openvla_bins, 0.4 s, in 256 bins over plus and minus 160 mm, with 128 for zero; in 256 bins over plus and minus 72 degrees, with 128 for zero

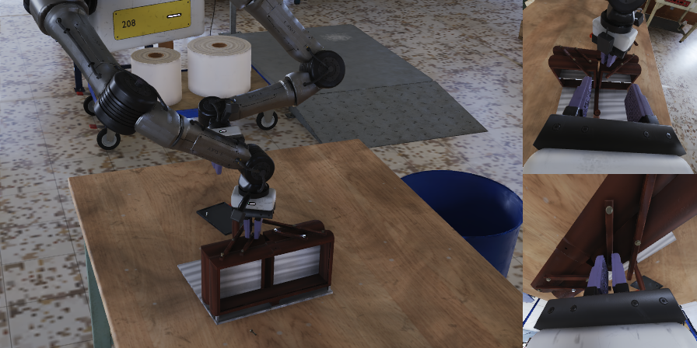R -19 130 1889, -2 88 47, -99 -9 13, 10. L -73 -24 1984, 31 74 -60, -94 14 -31, 54. Base. Camera 1174, 2 -89 -46

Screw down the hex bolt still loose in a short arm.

129 128 128 130 48 86 27 128 128 128 128 128 128 147 128 128 128
